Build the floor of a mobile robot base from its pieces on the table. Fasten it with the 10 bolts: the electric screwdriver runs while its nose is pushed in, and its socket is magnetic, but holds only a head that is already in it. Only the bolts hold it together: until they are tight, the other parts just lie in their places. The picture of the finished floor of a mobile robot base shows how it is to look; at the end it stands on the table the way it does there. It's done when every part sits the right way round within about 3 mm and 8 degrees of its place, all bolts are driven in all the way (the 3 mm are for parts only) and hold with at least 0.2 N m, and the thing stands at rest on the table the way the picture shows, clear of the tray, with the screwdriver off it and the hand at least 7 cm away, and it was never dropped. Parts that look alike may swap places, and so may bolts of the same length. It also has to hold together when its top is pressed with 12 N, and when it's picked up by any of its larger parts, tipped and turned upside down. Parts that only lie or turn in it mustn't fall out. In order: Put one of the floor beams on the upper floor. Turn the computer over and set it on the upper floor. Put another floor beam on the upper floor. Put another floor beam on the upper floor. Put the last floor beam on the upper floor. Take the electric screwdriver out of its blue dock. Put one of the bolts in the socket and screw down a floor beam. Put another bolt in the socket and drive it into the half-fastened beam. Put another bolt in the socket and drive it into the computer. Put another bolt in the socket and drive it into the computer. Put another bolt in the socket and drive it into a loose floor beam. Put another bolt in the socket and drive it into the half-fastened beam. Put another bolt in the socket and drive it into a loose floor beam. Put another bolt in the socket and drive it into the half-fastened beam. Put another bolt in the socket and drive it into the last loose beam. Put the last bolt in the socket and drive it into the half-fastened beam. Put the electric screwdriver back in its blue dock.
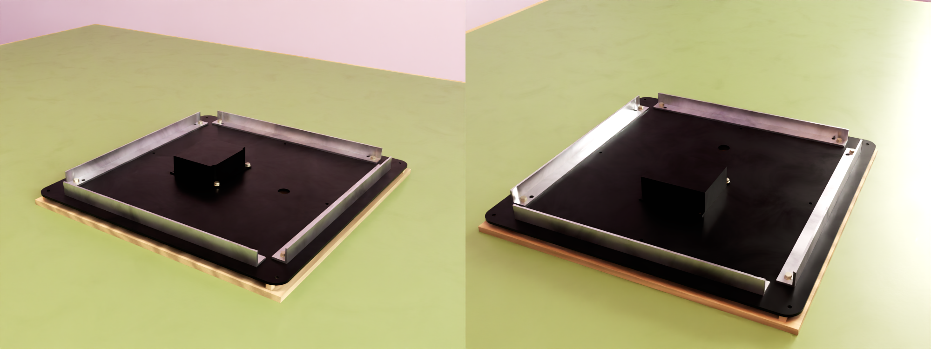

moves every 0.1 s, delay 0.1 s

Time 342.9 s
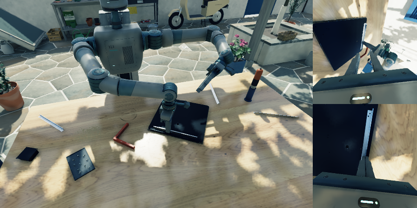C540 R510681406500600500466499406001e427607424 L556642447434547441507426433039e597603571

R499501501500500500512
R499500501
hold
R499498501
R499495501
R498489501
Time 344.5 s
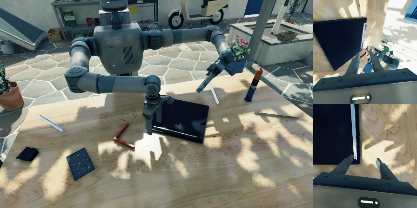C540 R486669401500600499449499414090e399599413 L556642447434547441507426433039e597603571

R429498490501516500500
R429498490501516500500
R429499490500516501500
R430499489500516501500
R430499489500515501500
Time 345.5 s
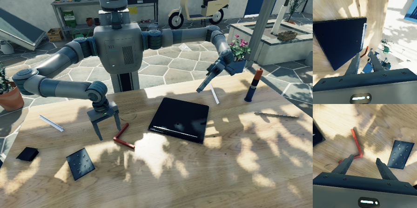C540 R429668391500600500417500445090e344600415 L556642447434547441507426433039e597603571

R428500489500516501500 Le501500497
R429499488500516500500e448498523
R429499489501516500500 Le501506497
R430496489500516500500e454497526 L499498500
R429498491500515501500
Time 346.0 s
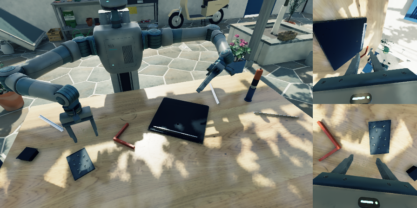C540 R400668386500600500406500465090e322600425 L556642447434547441507426433039e597602571

R428497490500515501500
R428499490500516500500
R428500488500516500500
R429500488500516500500
R429499488500516501500
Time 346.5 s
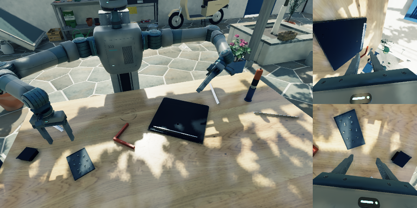C540 R371668380500600500401500487090e305601437 L555642447434547441507426433039e597602571

R429499489500516501500e475499525
R431500489500515501500 Le501501498
R435502489500514500500
R443504489500513500500
R454508492500511500500
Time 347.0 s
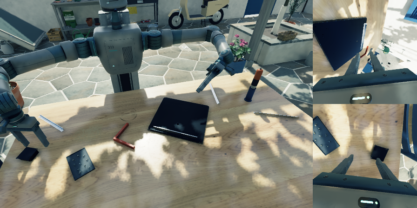C540 R344668375500600501400500508090e296600446 L555641447434547441507426433039e597603571

R466509495499508501500
R480509497
R489507499
hold
hold
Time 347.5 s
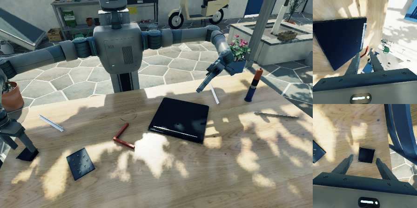C540 R333672373500600500401500517090e294602449 L555642446434547441507426433039e597603571

R499500501500500500500
hold
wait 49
R500501501
R499504500
R498509500
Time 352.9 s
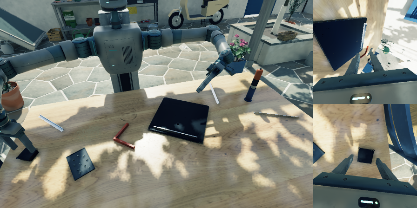C540 R332672373500600500401500517090e294602449 L555642446434547441507426433039e597603571

R497513500500501500500
R497517500
R498519500
R499520501
R500519501
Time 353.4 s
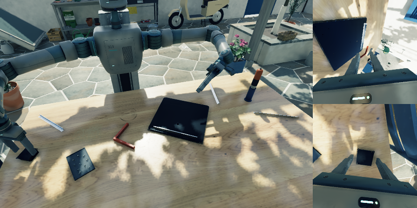C540 R332679372500600500402500518090e294604448 L555642446434547441507426433039e597603571

R501515501
R501510500
R500505500
hold
hold
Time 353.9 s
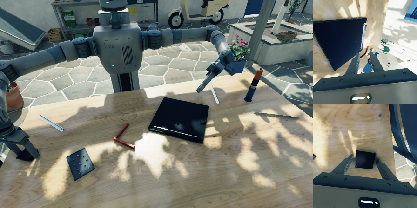C540 R332684372500600500402500518090e295606448 L555642446434547441507426433039e597603571

R500499501500500500460
R500499501500500500460
R500499501500500500460
R500499501500500500490
R500499501500500500490
R500499501500500500490
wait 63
R500497501 L498498500499501499500
R500494501 L495496498498501498540
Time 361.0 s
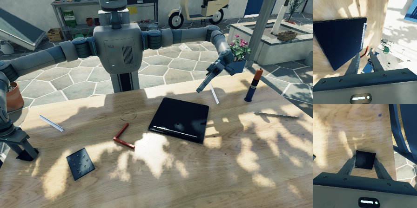C540 R332684372500600500402500518067e295606448 L555642446434547441507426433039e597603571

R500487501 L490492494496502496540
R501478500 L484488489494503494533
R505470501500499499500 L478484485491504492500
R511466503501499497500 L473482481489505490500
R523467507503498493500 L469481479487506488500
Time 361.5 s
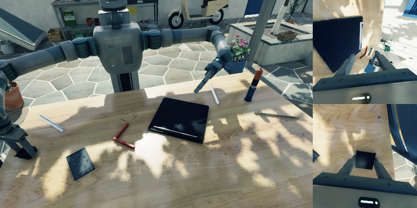C540 R333678372500600500402500518067e294603448 L550638442436548440499421438080e597603567

R535470512506497488500 L466480478485506487500
R548475516508496484500 L463481479485506488500
R558479519510495481500 L463482480484506488500
R565482520511495479500e512501486 L462485482485506488500
R568483521512495478500 L462486483484506488500
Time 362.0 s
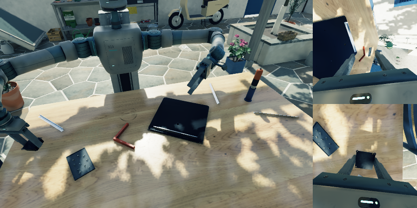C540 R349667378518598510402517514067e297603445 L536631433439547436479413456080e599603557

R569483521512495478500 L462487484484506489500
R568483522512495478500 L463488486484506489500
R568482522512494478500 L463490488484506490500
R569481523513494478500 L462492489483507490500
R569481522514494479500e522512480 L461495490483507490500
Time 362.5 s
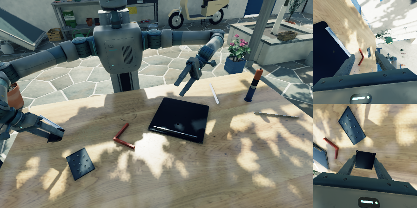C540 R377661387545585529411543512067e303606439 L521626426440542432461410478080e599603547

R568481522514495479500 L461497491483506490500e499502472
R567482522514495479500e525517480 L461499493483506491500
R566480522514495479500 L459497495483506491500
R566482523515495479500 L458501497483507491500
R565480523515495480500 L458502497483506491500
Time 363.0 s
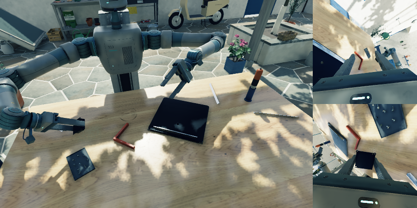C540 R405654396563561548425564516067e313613431 L505626422440534428448415503080e599606536

R564480522515495480500 L459504498482506492500
R563479522515495480500 L460505500482506493500
R563479521516495480500 L460506502482506493500
R563479521516495481500 L459508504482507493500
R562478520517495482500e547530484 L459510504482506493500
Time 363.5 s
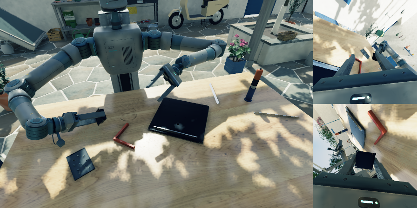C540 R431646405571530563443578527067e327624425 L488628421436524427440425528080e596617524

R562478519517495482500 L458512504482506493500
R557478518516495483500 L458511502483505494500
R551481516514496485500 L460511499486505496500
R539483512511497488500 L465508494490504497500
R528488509508498491500 L472506490494502498500
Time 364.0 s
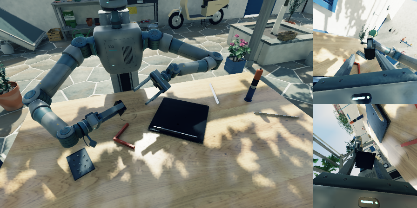C540 R456637412569496572460581543067e346636421 L470633421432512428437441550080e589633512

R517492506 L480503489496501499500
L486502491
R503497502501500499500 L492500495
R500498501 L496500498
hold
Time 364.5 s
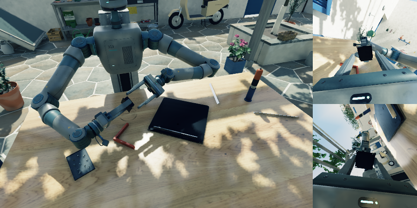C540 R461635414568490572464581545067e350638420 L465635417431511428437443552080e585638506

hold
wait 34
L498499500
L496500499
L493501496
L490502493
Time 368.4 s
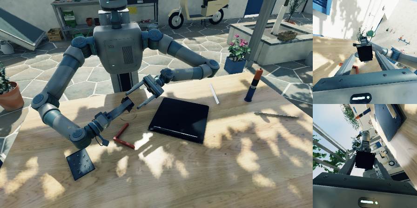C540 R460635414568490572464581546067e350638420 L463635416431511428437443552080e584638505

L487502491
L486501490
L488500491
L492500493
hold
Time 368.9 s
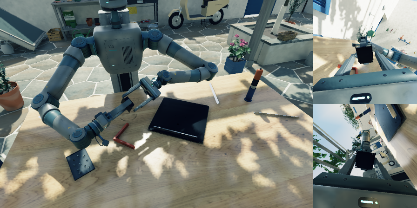C540 R460636414568490572464581546067e350638420 L459636412431511428437443552080e580640499

L498499499
hold
L499499501500500500460
L499499501500500500460
L499499501500500500460
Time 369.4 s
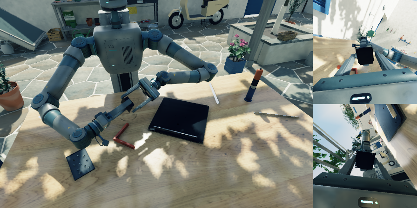C540 R460635414568490572464581546067e350638420 L459636412431511428437443552063e580641498

L500499501500500500490
L500499501500500500490
L500499501500500500490
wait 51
R499499501500500500527
hold
hold
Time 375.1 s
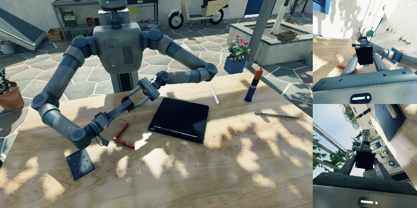C540 R460635413568490572464581546094e350638420 L459636412431511428437443552055e580640498

hold
hold
R498500499
R496500496
R489500491
R482501486499499500500
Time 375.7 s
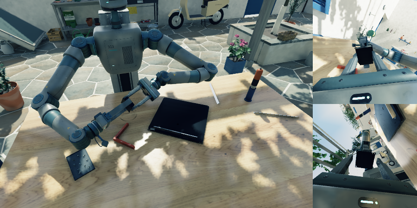C540 R459636412568490572464581546094e350638420 L459636412431511428437443552055e580640498

R473504485497498502500 L500499501501501500500
R465507486495497505460 L502499500501502499500
R457509494492494508460 L507501498503505497500
R451511502488492510460e480475498 L511502496504508495500
R454510508487492511460 L515502495505510493500
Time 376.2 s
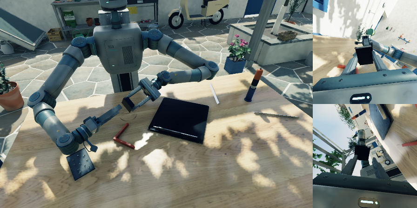C540 R443640408564503577454582535040e345633420 L461637411427516433438443554055e582633498

R461509510488493509460 L515502495505510493500
R469508511490494508488 L515501496505509494500
R472507511491494507500 L514501496505509494500
R473507510491494507500 L514501497505509494500
R474507510491494506500 L514501497504508494500
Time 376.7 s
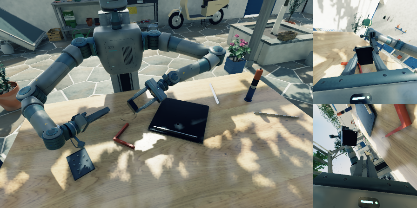C540 R431643411557519580444580521013e336625421 L466638409421525444441444558055e587605496

R474507510491494506500 L513501497504508494500
R474507510491495506500 L513501497504507494500
R473507509491495506500 L514501498504508493500
R464510512488493508500 L519503498504511490500
R454512514485491509500 L524505499505515488500e461426482
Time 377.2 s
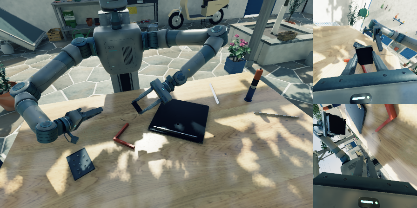C540 R420646414548534581436577506013e330621423 L472639408417535456444445562055e580575492

R446514516481490510500 L529507500506518485500e460438481
R442516516480489511500 L531508502506519484500e467458483
R441516516479489511500 L532509504505519483500e475476485
R440515515479488510500 L532511505505519483500e482488486
R441515515478488509500 L532512507504519483500e486497486
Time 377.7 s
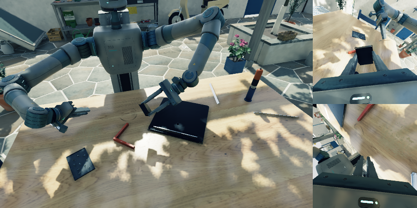C540 R397653420530562573427564476013e315613430 L484642408419555481450452572055e568557486

R443514515478488508500 L531512509503520483500e490502486
R443514514478489508500 L530512511501520483500e493506488
R442514513478489507500 L530511512500520483500e496509489
R441514512477489507500 L530511513499520484500e498511491
R441514512477489506500 L530511513499520484500e500512492
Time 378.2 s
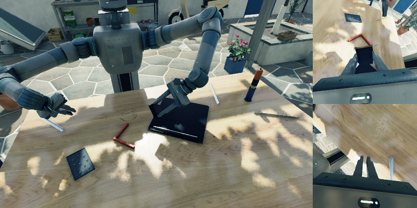C540 R373659425513584552428544446013e299608444 L497647412432573504462460583055e565558483

R442513512477489505500 L530512515498519484500e503513494
R442512512478489504500 L531513516497519484500e506514497
R443511512477489504500 L530513518496520484500e509515501
R444510511477489503500 L530513519495520485500e510515503
R448511510478489502500 L530513521494520485500e513516506
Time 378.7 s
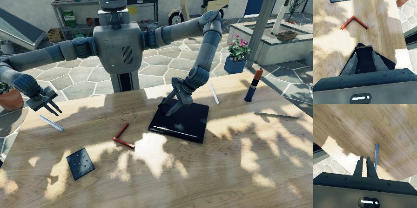C540 R346665429501598520437516424013e281605467 L510653420456588517480471594055e568563483

R452512509480490502500 L529513521493520485500e515516508
R461514508484492501500 L529514522492520486500e517518511
R471516506488494501500 L529515522492519486500e519519513
R483515504492496500500 L529515523491519487500
R492512503 L528514524491519487500
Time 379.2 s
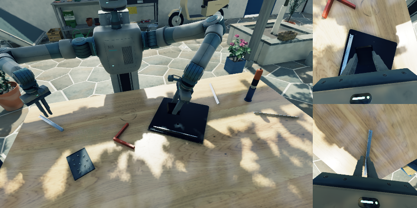C540 R333671431500600501445501416013e272602489 L521659428477596517500483599055e575569489

L526514527490520488500e518509523
L525513529489520488500
L524515529489518489500
R501499501 L521516526490516491500e518511525
L516520522492513493500e517518519
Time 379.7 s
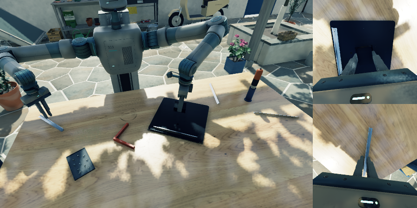C540 R333673432500600500446500416013e272602491 L531665439497600505525496597055e583572499

L510524517494510495500e515525513
L506526511
L503524507498503499500
L502518503
L501513502
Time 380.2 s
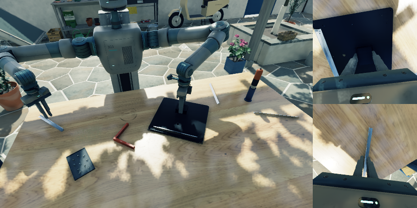C540 R333673432500600500446500416013e272602491 L534675443502600500534499594055e587580503

hold
hold
hold
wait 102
R500500501 L500500501
R499502500500499500500 L501503501
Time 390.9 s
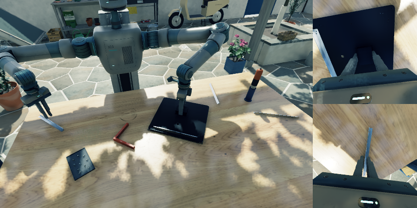C540 R333673432500600500446500416013e272602491 L534677443501600500534500594055e587581502

R498506499 L501504500
R498510499500498500500 L501504500
R499514500 L500503500
R500517501 L500502501
R500518501 L500502501
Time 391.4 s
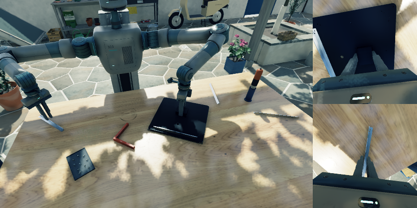C540 R332678431500600500447500415013e272602490 L534679443501600500534500594055e587582502

R500518501 L500502502
R500516501 L500501501
R500512501 L500500499
R500507501 L499499499
L498499501
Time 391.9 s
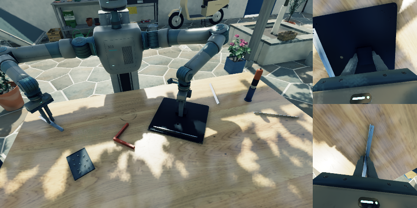C540 R332684431500600500447500415013e272603490 L534680443502600500534499594055e587583501

R500501501500500500487 L497499502500500500500
L499499504
L500499503
L502499502
L502500500
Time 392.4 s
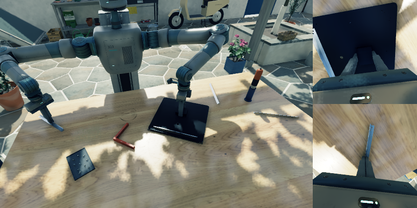C540 R332685431500600500447500415001e272603489 L534680443502600500534500594055e587583502

L501500499
L499501499
L499501500
L499502501
hold
